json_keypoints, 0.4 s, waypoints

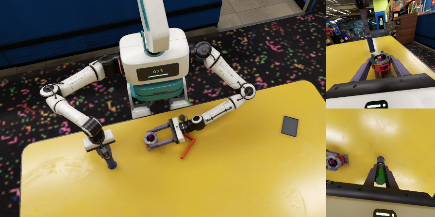R 449 -307 148, 0 0 -100, 22 -98 0, 28. L 367 -88 62, 7 -97 -22, -100 -7 0, 72. Base. Camera 1045 -69 1379, -54 5 -84, 16 99 -5
{"right": {"points": [448.8, -307.4, 267.6, 443.7, -283.9, 147.6, 454.1, -330.5, 147.5]}, "left": {"points": [359.5, 28.5, 88.8, 321.7, -91.3, 61.7, 413.2, -85.2, 62.2]}, "base": [0.0, 0.0, 0.000]}

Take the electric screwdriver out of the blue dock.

{"right": {"points": [449.2, -307.3, 297.5, 445.4, -288.7, 177.5, 453.3, -325.6, 177.5]}, "left": {"points": [359.5, 28.5, 88.8, 325.1, -91.0, 61.7, 409.7, -85.3, 62.2]}, "base": [0.0, 0.1, 0.000]}
